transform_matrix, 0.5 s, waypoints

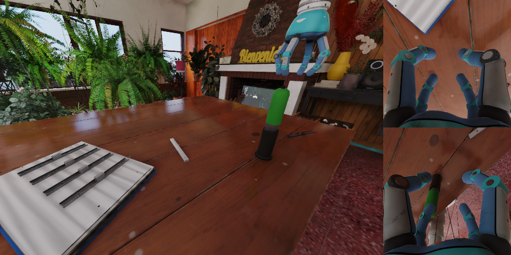R 363 -489 238, 0 0 -100, -100 0 0, 63, tips 0 -38 123, 38 0 124, 0 38 123, -38 0 123. L 500 300 119, 0 0 -100, -80 -60 0, 48, tips 0 30 123, 31 0 123, 0 -31 123, -31 0 123. Base. Head -29 25. Camera 158 -45 246, 79 -44 -42, -49 -87 0
right matrix: -0.002 -1.000 -0.003 0.363 -1.000 0.002 0.001 -0.489 -0.001 0.003 -1.000 0.238; gripper: 0.063; thumb: 0.000 -0.038 0.123; index: 0.038 0.000 0.124; middle: 0.000 0.038 0.123; ring: -0.038 0.000 0.123
left matrix: 0.598 -0.802 0.002 0.500 -0.802 -0.598 -0.002 0.300 0.003 -0.001 -1.000 0.119; gripper: 0.048; thumb: 0.000 0.030 0.123; index: 0.031 0.000 0.123; middle: 0.000 -0.031 0.123; ring: -0.031 0.000 0.123
base: 0.000 0.000 0.000
head: -0.507 0.437

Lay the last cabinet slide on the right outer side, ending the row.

right matrix: -0.193 -0.981 -0.002 0.339 -0.981 0.193 0.001 -0.643 -0.001 0.002 -1.000 0.224; gripper: 0.062; thumb: 0.000 -0.037 0.124; index: 0.038 0.000 0.123; ring: -0.038 0.000 0.124
left matrix: 0.598 -0.802 0.002 0.500 -0.802 -0.598 -0.001 0.300 0.002 0.000 -1.000 0.118; ring: -0.031 0.000 0.122
head: -0.504 0.437
